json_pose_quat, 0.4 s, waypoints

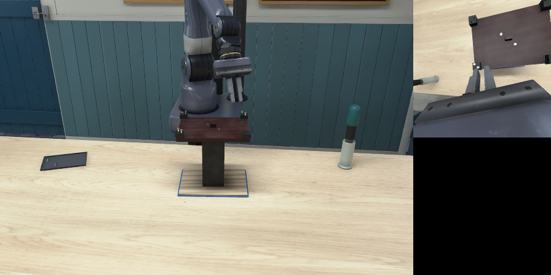R 390 165 250, 45 18 -88, 25 -97 -7, 13. Base. Camera 1507 201 649, -90 -10 -43, -11 99 -1
{"arm": {"position": [0.390, 0.165, 0.250], "rotation": [0.063, -0.962, -0.113, -0.239], "gripper": 0.013}, "base": [0.000, 0.000, 0.000]}

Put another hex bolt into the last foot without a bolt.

{"arm": {"position": [0.392, 0.079, 0.256], "rotation": [0.156, -0.961, 0.077, -0.214], "gripper": 0.014}}
